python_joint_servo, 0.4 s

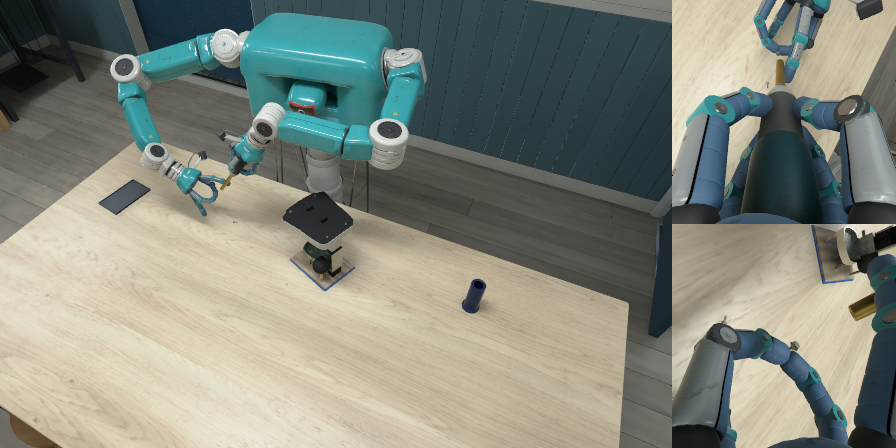R joints 45 75 -72 107 -41 40 168, 378 -224 120, 0 82 -58, 98 12 17, 0, tips 0 -4 111, 75 0 122, 0 6 111, -84 0 118. L joints 84 23 -67 99 -92 61 -20, 373 -120 273, -4 -57 -82, -34 -76 55, 22, tips 0 17 122, 20 0 123, 0 -18 123, -15 0 123. Torso joints 470. Base. Camera 1212 430 1079, -64 -21 -74, -29 96 -1
right.servo_j([0.779, 1.304, -1.256, 1.859, -0.713, 0.692, 2.925])
right.gripper.move(0.000)
right.move_thumb(0.000, -0.004, 0.111)
right.move_index(0.075, 0.000, 0.122)
right.move_middle(0.000, 0.006, 0.111)
right.move_ring(-0.084, 0.000, 0.118)
left.servo_j([1.469, 0.404, -1.168, 1.727, -1.608, 1.064, -0.352])
left.gripper.move(0.022)
left.move_thumb(0.000, 0.017, 0.122)
left.move_index(0.020, 0.000, 0.123)
left.move_middle(0.000, -0.018, 0.123)
left.move_ring(-0.015, 0.000, 0.123)
torso.move(0.470)
base.move(0.000, 0.000, 0.000)

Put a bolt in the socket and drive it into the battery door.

right.servo_j([0.776, 1.304, -1.254, 1.859, -0.711, 0.691, 2.921])
right.move_thumb(0.000, 0.010, 0.098)
right.move_middle(0.000, -0.015, 0.090)
left.servo_j([1.450, 0.338, -1.208, 1.668, -1.656, 1.028, -0.354])
left.gripper.move(0.008)
left.move_thumb(0.002, -0.005, 0.109)
left.move_index(-0.013, 0.001, 0.100)
left.move_middle(0.008, 0.014, 0.100)
left.move_ring(0.011, 0.001, 0.104)
